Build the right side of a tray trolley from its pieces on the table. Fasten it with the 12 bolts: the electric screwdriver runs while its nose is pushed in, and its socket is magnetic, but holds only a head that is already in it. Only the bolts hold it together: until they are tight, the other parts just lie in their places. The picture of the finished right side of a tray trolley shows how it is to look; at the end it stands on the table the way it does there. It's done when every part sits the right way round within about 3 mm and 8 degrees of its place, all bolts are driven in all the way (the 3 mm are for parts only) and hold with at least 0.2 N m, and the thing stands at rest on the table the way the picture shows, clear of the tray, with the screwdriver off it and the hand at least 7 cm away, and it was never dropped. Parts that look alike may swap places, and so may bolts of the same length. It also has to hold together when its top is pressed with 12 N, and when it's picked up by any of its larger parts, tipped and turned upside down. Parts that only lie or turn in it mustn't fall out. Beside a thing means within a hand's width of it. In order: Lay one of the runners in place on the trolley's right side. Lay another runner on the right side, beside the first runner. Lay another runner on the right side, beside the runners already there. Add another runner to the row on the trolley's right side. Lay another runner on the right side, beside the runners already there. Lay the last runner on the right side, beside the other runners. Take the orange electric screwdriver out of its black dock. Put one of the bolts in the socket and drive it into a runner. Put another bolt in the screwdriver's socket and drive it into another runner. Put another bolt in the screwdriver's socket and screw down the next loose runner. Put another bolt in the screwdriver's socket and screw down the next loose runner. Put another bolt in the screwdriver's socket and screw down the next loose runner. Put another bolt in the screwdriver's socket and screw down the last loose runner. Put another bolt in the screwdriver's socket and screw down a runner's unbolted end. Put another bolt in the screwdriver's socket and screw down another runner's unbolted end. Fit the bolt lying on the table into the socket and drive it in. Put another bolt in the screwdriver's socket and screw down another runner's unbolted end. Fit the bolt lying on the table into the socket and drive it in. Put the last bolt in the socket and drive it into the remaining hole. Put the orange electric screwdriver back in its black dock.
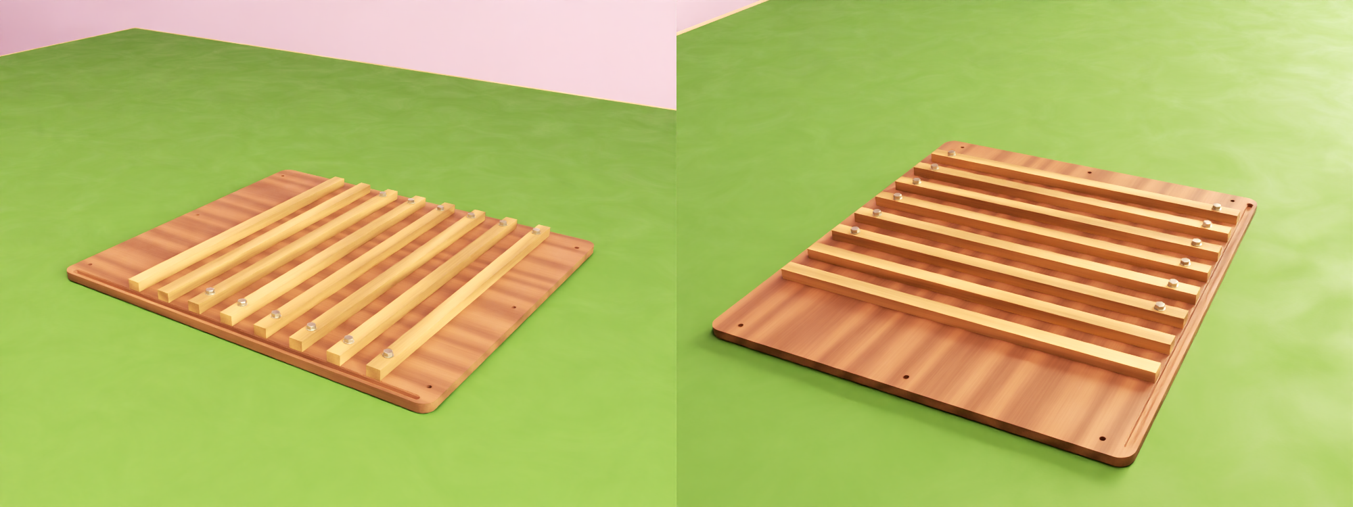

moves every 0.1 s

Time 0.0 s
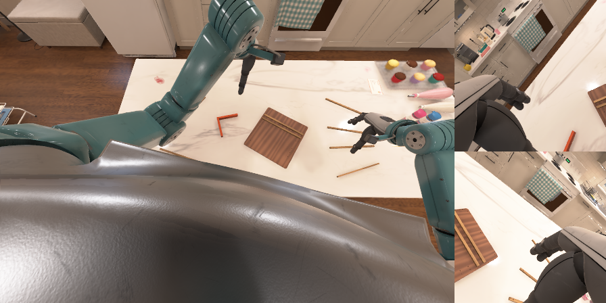C568 R614624315500600500525500597096t515488623i521606624m504606625e615589221 L516590349500600500475500403096t515512623i521394624m504394625e460591306 E515569

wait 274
Li499500500m500513500
Li496500500m500539491
Li495500500m501557468
Li495500500m502548453
Lm502525459
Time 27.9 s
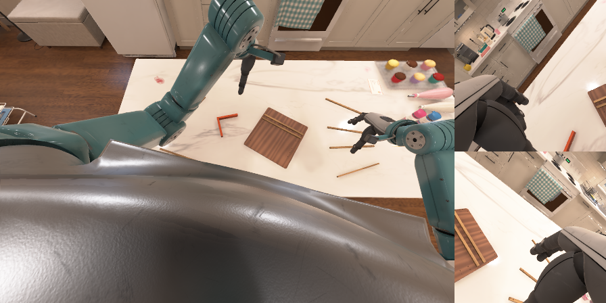C568 R614624315500600500525500597096t515488623i521606624m504606625e615589221 L516590349500600500475500403075t515512623i517395624m505450597e460591306 E515569

hold
Lm500501492
hold
Lm500500499
hold
Ri498500500m500488501
Ri496500500m500457488
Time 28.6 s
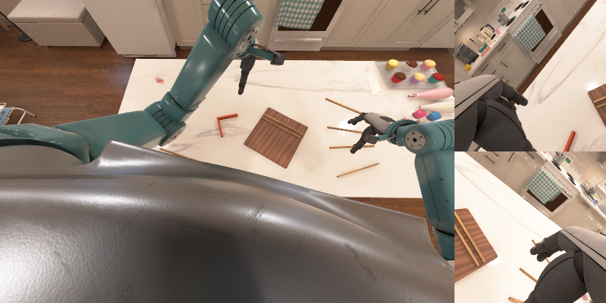C568 R614624315500600500525500597096t515488623i521606624m504606625e615589221 L516590349500600500475500403072t515512623i515395624m506456574e460591306 E515569

Ri495500500m501441464
Rm502454454
Rm502478464
hold
Ri499502499m501498493
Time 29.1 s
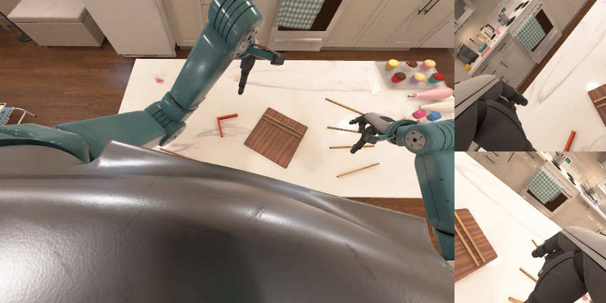C568 R614624315500600500525500597071t515488623i516604624m506544579e615589221 L516590349500600500475500403072t515512623i515395624m506456574e460591306 E515569

Rm500500495
hold
hold
hold
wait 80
R502500500t500505502i500494501
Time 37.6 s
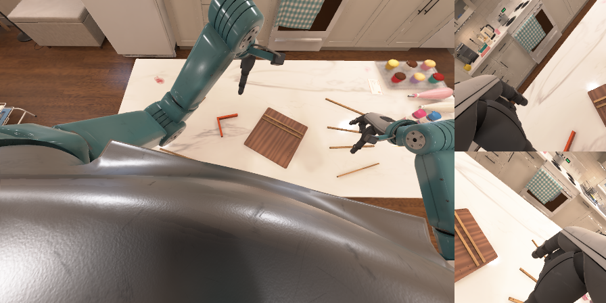C568 R614624315500600500525500597071t515488623i515603625m506544574e615589221 L516590349500600500475500403072t515512623i515395624m506456574e460591306 E515569

R505500500t500511502i500488501
R509500500500501500500t500512501i500489500
R515500500500502500500t500512500
R521500501500502500500i500494491
R526500501500503500500t500504497i500489483
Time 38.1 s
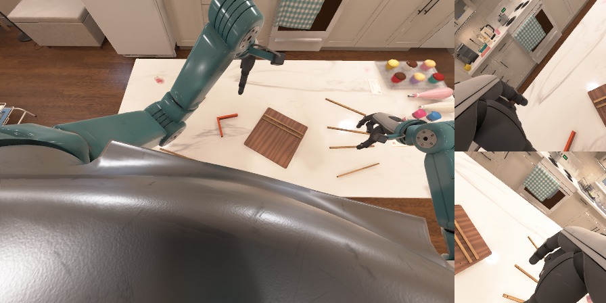C568 R621624316500600500527500596047t515503624i515586622m506544574e617587221 L516590349500600500475500403072t515512623i515395624m506456574e460591306 E515569

R529500501500503500500t500506493i501489483
R529500501500503500500t501511485i500498492
R530499500500503500500t500510484i500498496
R531499500500503499500t500506493i500499499
R531500501500503499500t499505503i501491497m500500498
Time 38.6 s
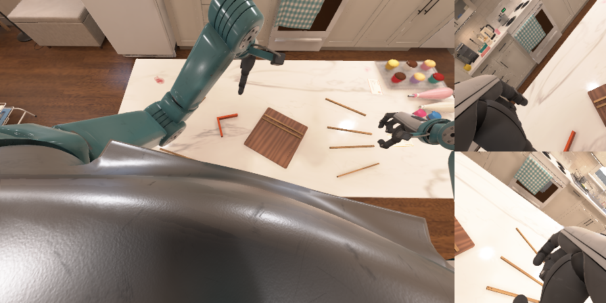C568 R638624316500600499533501594030t516515610i516577608m506544574e620584222 L516590349500600500475500403072t515512623i515395624m506456574e460591306 E515569

R530500501500503500500t500511502i502487496m500500497
R532500501501504500500t500512499i502486496m500500497
R535500500500504500500t501515492i502486495m500500497
R536500500500504500500t501507493i501493499m500500497
R533500501500503499500t501507493i501493499m500500497
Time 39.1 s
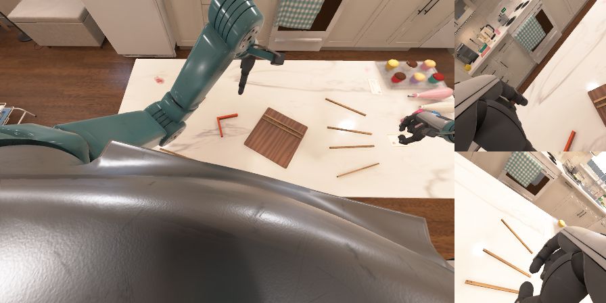C568 R656624316500600499539501592005t517532606i519559603m506544569e623580226 L516590349500600500475500403072t515512623i515395624m506456574e460591307 E515569

R527501501500503499500t502509494i502490498m500500497
R519500501t502510495i502489497m500500497
R511500500t502508497i501492499m500500497
Rt499493504i498510506m500500506
R501500500m500500506
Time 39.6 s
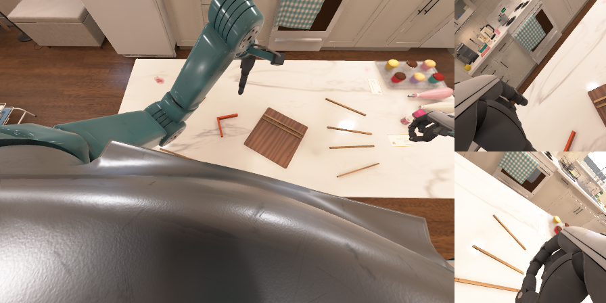C568 R663624316500600499541500591000t518537604i520555605m506543569e624579229 L516590349500600500475500403072t515512623i515395624m506456574e460591306 E515569

Rt499493504m500500506
Ri499504502m500500503
Rm500500502
Ri499501500 B500497503
Rm500500501 B501487513
B503472529
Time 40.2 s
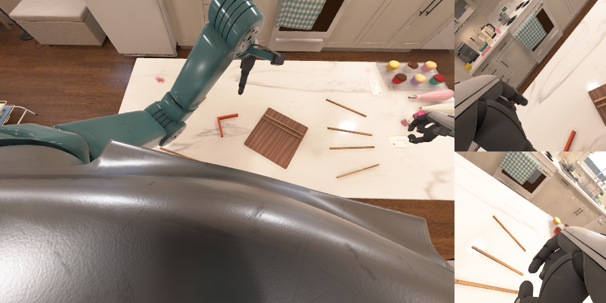C568 R663623318501600499540500592006t517532607i518562608m506544574e626579230 L516590348500600500476500403072t515512623i515395624m506456574e461591306 E515569

B505459544
B506450553
B506449554
B505454548
B504465537
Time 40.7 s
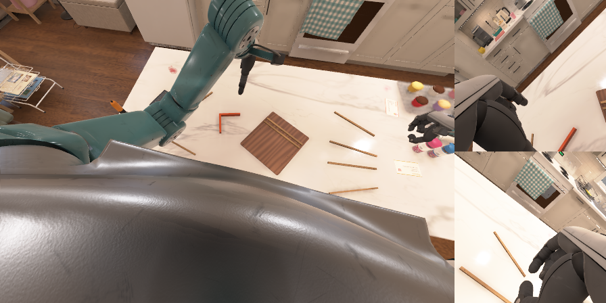C569 R658618313500600499542501591006t517532607i518562608m506544574e619573228 L511584347500600500474500403072t515512623i515395624m506456574e455585304 E515569

B502480522
hold
hold
hold
hold
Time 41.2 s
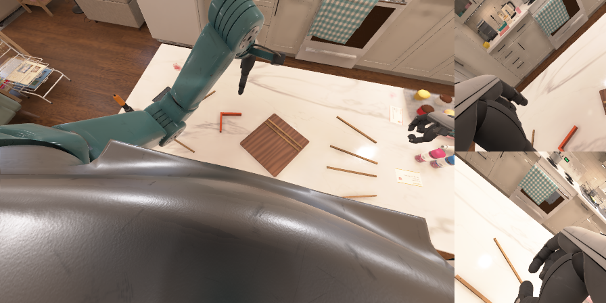C569 R660619313500600499541500591006t517532607i518562608m506544574e620574226 L512586346500600500475500403072t515512623i515395624m506456574e457587304 E515569

hold
hold
hold
hold
hold
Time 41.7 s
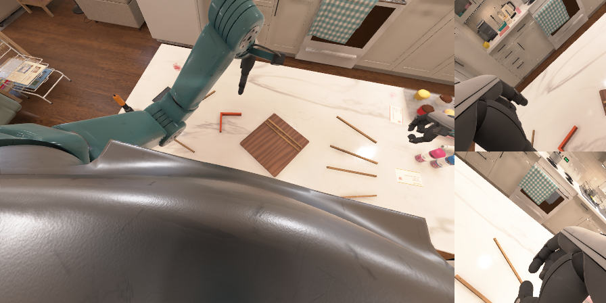C569 R660619313500600499541500591006t517532607i518562608m506544574e620574226 L512586346500600500475500403072t515512623i515395624m506456574e456587304 E515569

hold
hold
hold
R500503500 L500503500
R500508500e500508500 L500508500e503510498
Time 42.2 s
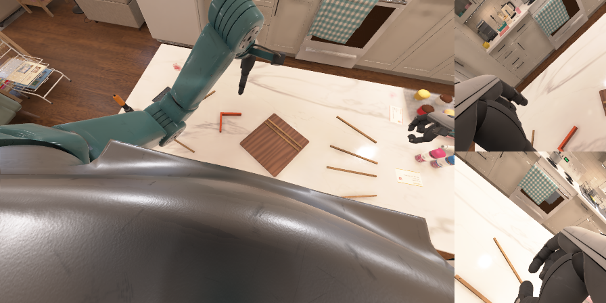C569 R660619313500600499541500591006t517532607i518562608m506544574e620575226 L512586346500600500475500403072t515512623i515395624m506456574e456587304 E515569

R500513500e501514500 L500513500e505516497
R500517500e501518500 L500517500e505520498
R500520500e501520500 L500520501e500521502
R500525500e501524500 L500524500e493521510
R500528500e502528500 L500527500e487520517
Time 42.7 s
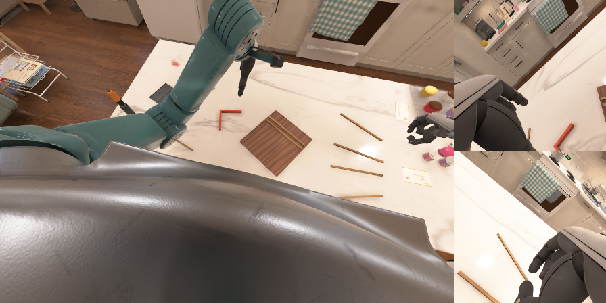C568 R666622313500600499542500591006t517532607i518562608m506544574e625576226 L519588347500600500474500403072t515512623i515395624m506456574e462589306 E515569

R500531500e502531499 L500531501e486522518
R500534500e504535499 L500534501e488527519
R500536500e506539498 L500536500e491531521
R500537500e508542497 L500537500e493535524
R500537501e511545496 L500538500e495538528
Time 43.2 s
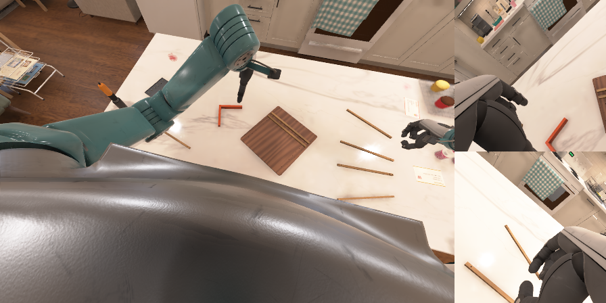C568 R660627310500600500541500591006t517532607i518562608m506544574e619581224 L513593343499600500475500403072t515512623i515395624m506456574e448589307 E515569

R500538501499500500500e514548495 L499538500e496541532
R500538500e517550494 L499538500e498544536
R501537500e520552492 L499537500e500546540
R501535501e522554491 L500535500e502547544
R501532501e525554490 L499532500e504547548
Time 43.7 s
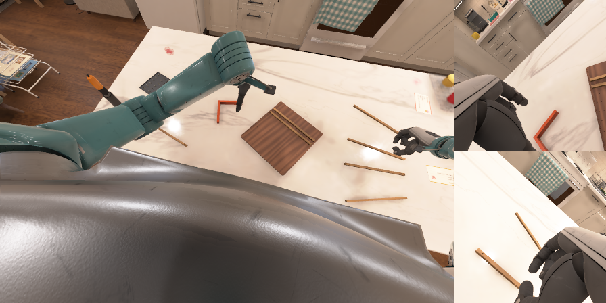C569 R662637309501600499541500591006t517532607i518562608m506544574e619586223 L515603341499600500476500403072t515512623i515395624m506456574e445589308 E515569

R500529501e527553488 L499529500e505547550
R500525501e528552487 L499526500e507546552
R501521501e529549487 L499522499e508544552
R501518501e529545487 L499518500e509541551
R501513501e528540487 L498514500e509537549
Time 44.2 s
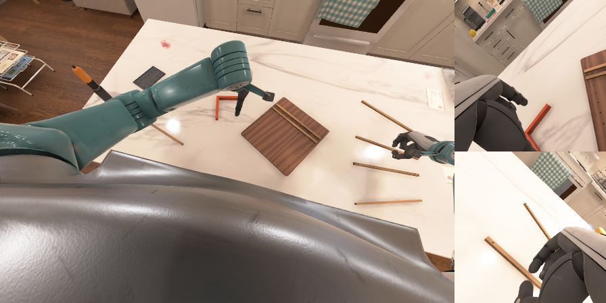C569 R657632307501600500542500591006t517532607i518562608m506544574e614578222 L510597341499600500475500403072t515512623i515395624m506456574e437578314 E515569

R500508501e527534488 L499509499e510532545
R500503501500500501500e525527489 L499504499e510525540
Re521520490 Le509519534
Re517515493 Le508515527
Re513511495 Le506511520
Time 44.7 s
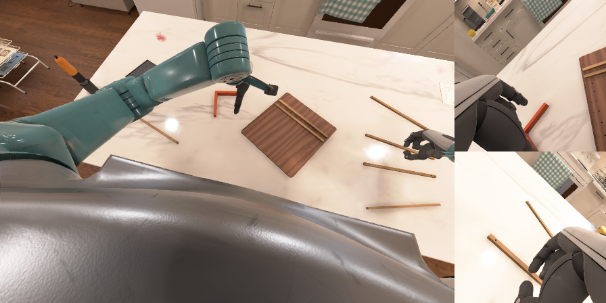C569 R657625296500600500541500591006t517532607i518562608m506544574e620577208 L510591328500600500476500403072t515512623i515395624m506456574e438576308 E515569

R500500500 Le504506514
hold
hold
L500500500
hold
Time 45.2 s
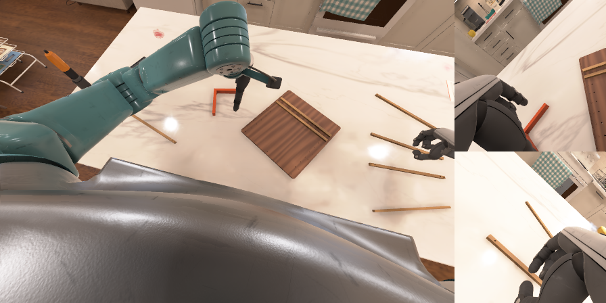C568 R655620300500600500541500591006t517532607i518562608m506544574e619574211 L508586333500600500475500403072t515512623i515395624m506456574e438572317 E515569

hold
hold
hold
hold
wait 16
R505503502
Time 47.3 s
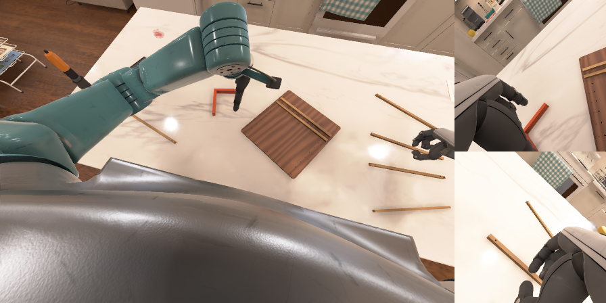C568 R656620300500600499541500591006t517532607i518562608m506544574e619574211 L508586333500600500475500403072t515512623i515395624m506456574e438572317 E515569

R511508506t500499500
R520515512
R527520516i500501500
R530524518
R530525517
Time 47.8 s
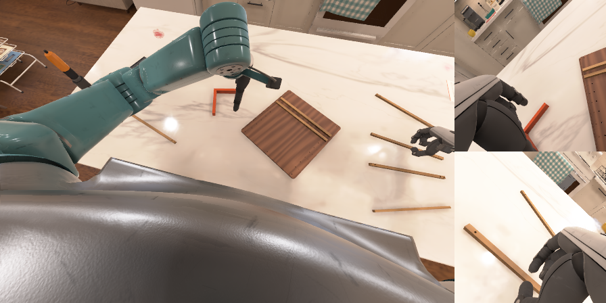C568 R668630308499600499541501591007t517531607i518563608m506544574e619576225 L508586333500600500475500403072t515512623i515395624m506456574e438572317 E515569

R522523513
R513519508
R506515504
R502511502
R500507500
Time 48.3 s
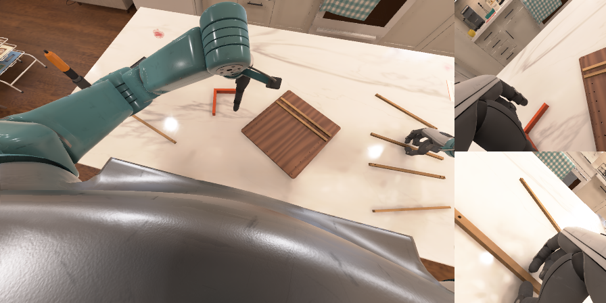C568 R673638311500600500541501591007t517531607i518563608m506544574e617576238 L508586333500600500475500403072t515512623i515395624m506456574e438572317 E515569

R500504500
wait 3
Rt501499500
hold
hold
R500500500i499501501
R500498501501500499500t500501500i500500501
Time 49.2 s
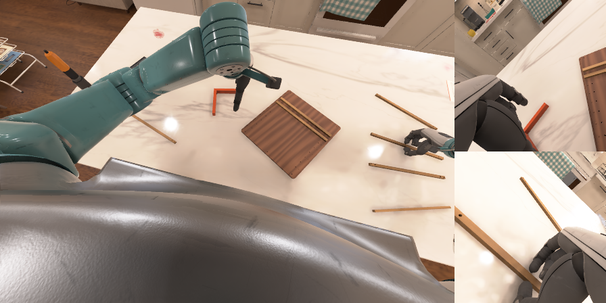C568 R673639311500600500541500591008t518530606i518563608m506544574e617576238 L508586333500600500475500403072t515512623i515395624m506456574e438572317 E515569

R501495502502500499500t500502499i500499500
R502491502502500499500t500505498i501496498m500500497
R502493503502500499500t500501500i500499500m500500499
R502499502m500500501
R501503501m500500502
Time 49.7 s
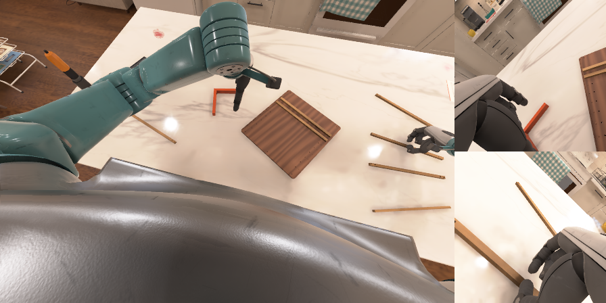C568 R674637312502600503541497591005t518532606i518562608m506543574e617576237 L508586333500600500475500403072t515512623i515395624m506456574e438572317 E515569

R500504500
R499504498
R498504496
R497505495
R497505495499500501500t500498502
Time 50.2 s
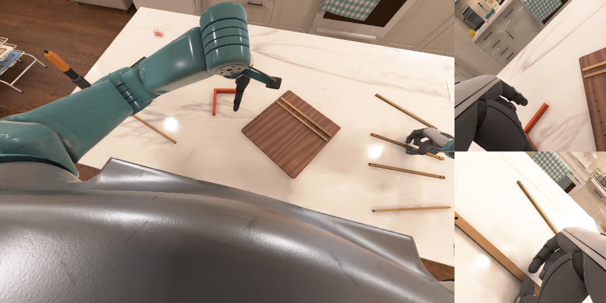C568 R673638311502600503541497591004t518534604i518562608m506543574e617577236 L508586333500600500475500403072t515512623i515395624m506456574e438572317 E515569

R497505495498500501500t500497503
R498503496498500501500
R499500497498500501500t500499500
hold
hold
hold
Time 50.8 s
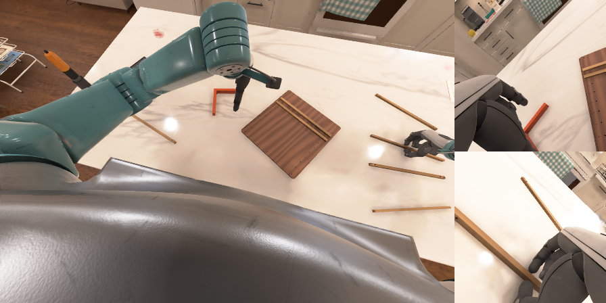C568 R673639309500600500541500591006t518532607i518562608m506543574e617577235 L508586333500600500475500403072t515512623i515395624m506456574e438572317 E515569

Rt500501500
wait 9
R500500499
R500499499t500503500i501496500
Rt500504500i501495500
Rt500504500i501495500
Ri500495500
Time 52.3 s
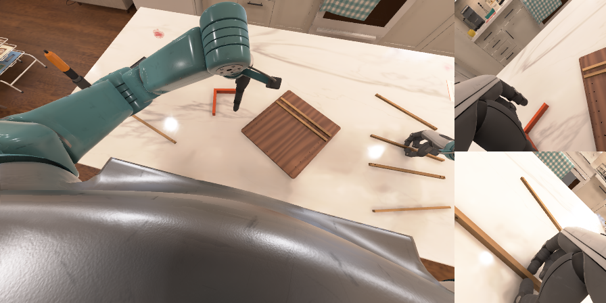C568 R673638309500600500541500591001t518535607i519558608m506543574e617577235 L508586333500600500475500403072t515512623i515395624m506456574e438572317 E515569

Rt500502500i500495500
Ri500495500
Rt500499499i500499499m500500499
Ri500499498m500500497
Rt500502498i501497498
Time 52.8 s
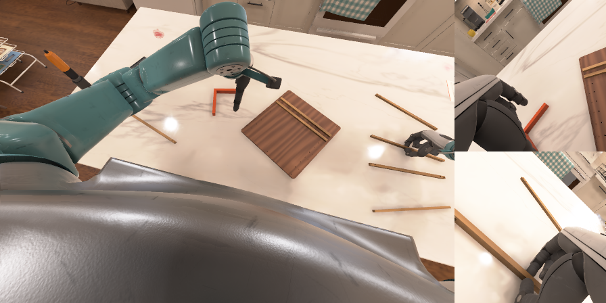C568 R673638309500600500541500591000t518535606i519555608m506544573e617577235 L508586333500600500475500403072t515512623i515395624m506456574e438572317 E515569

Rm500500497
Rm500500497
hold
Rm500500498
hold
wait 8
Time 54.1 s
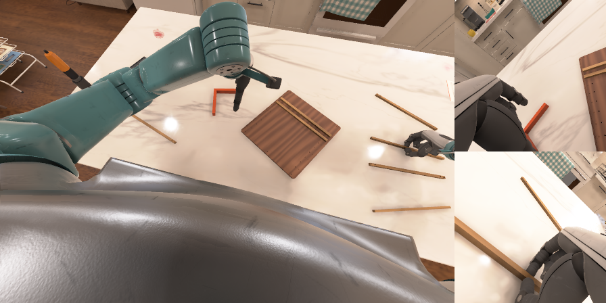C568 R672638309500600500541500591000t518535606i519554608m506544569e617577235 L508586333500600500475500403072t515512623i515395624m506456574e438572317 E515569

hold
hold
hold
hold
Rt501502500
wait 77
R500499500 L497499501
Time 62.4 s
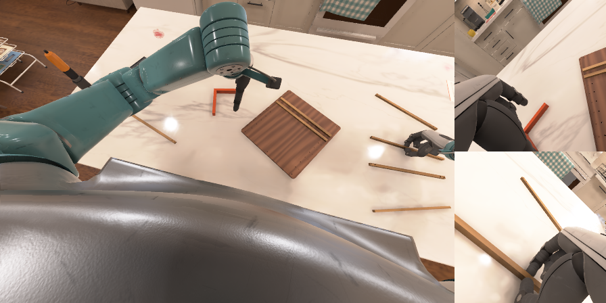C568 R672638309500600500541500591000t518535607i519554608m506544569e617577235 L508586333500600500475500403072t515512623i515395624m506456574e438572317 E515569

R500498500 L493498503e491495502
R500493500 L486496507e481487506
R499488500 L479494510e471479508
R494485501500501500500 L471492513e461472507
R487483502 L465490515e453466504
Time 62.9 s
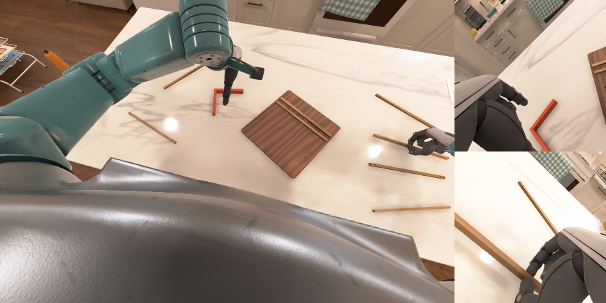C568 R672635309500600500541500591000t518535607i519554608m506544569e618576232 L501585336500600500475500403072t515512623i515395624m506456574e425564320 E515569

R477484503500502500500 L465490515e457472499
R467487505500503500500 L470491513
R459491507500504500500 L479493510
R453493508500504501500 L486496507
R449496508500505501500 L493498503
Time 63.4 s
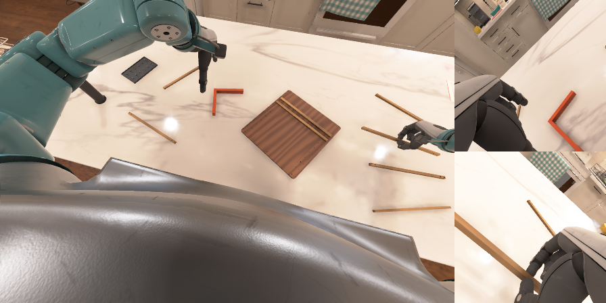C568 R656628312501600500546500589000t518535607i519554608m506544569e616579223 L486580343500600500475500403072t515512623i515395624m506456574e409556318 E515569

R448496508500505500500 L497499501
R448496509500505500500
R449496509500505501500
R449497509500504501500
R449497509500504500500
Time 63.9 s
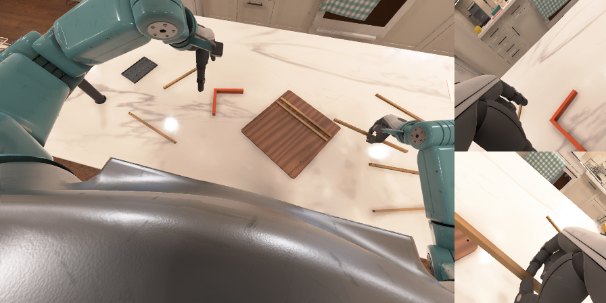C568 R625625317501600500555500584000t518535607i519554608m506544569e609588224 L484579343500600500475500403072t515512623i515395624m506456574e409555318 E515569

R449496509500505500500
R449495509500505501500
R449495508499504501500
R449496508499504500500
R448496508500505500500
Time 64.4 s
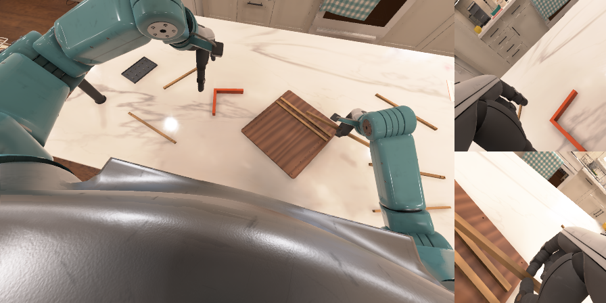C568 R597623321500600500562500578000t518535607i519554608m506544569e597597233 L484579343500600500475500403072t515512623i515395624m506456574e409555318 E515569

R448496508500505500500
R448496508500505500500
R449495509500504500500e470506525
R449496508499504500500
R449496508499505500500
